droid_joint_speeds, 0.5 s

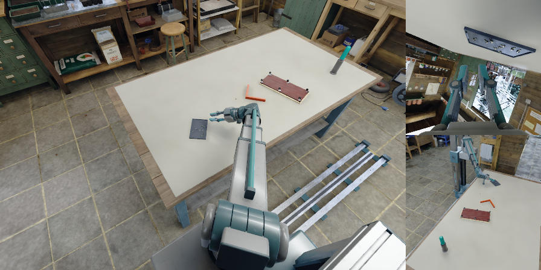R joints 47 70 94 93 64 -77 50, 621 -322 85, 69 55 -47, -72 59 -36, 17. Torso joints 680. Base. Camera 18 130 902, 51 -33 -79, -54 -84 0

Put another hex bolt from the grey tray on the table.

[-0.24, -0.15, -0.077, -0.077, 0.47, 0.65, 0.50, 0.82, 0.000, 0.000, 0.000, 0.000]
